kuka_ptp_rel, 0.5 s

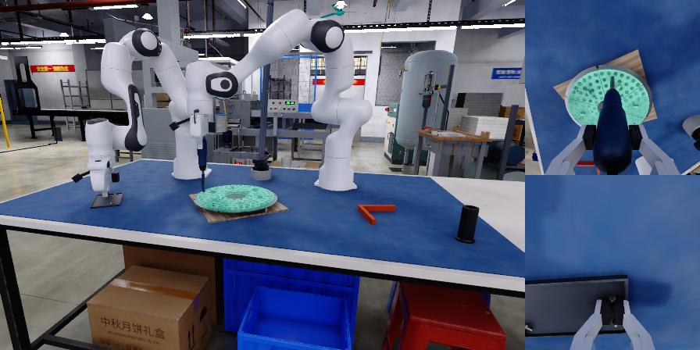R joints -41 24 12 148 -30 10 -118, 447 -522 16, 0 0 -100, -88 -48 0, 4. L joints 16 21 41 114 -18 51 -8, 404 -130 219, 0 1 -100, -97 -25 -1, 36. Camera 1406 326 380, -95 -21 -24, -22 97 1

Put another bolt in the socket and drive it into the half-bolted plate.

R: PTP_REL {A1 -0.61, A2 -0.66, A3 0.71, A4 0.26, A5 0.45, A6 0.45, A7 -0.38}
R: GRIP(0.0)
L: PTP_REL {A1 -0.07, A2 -0.10, A3 0.03, A4 0.11, A5 0.06, A6 -0.05, A7 -0.06}
L: GRIP(26.6)
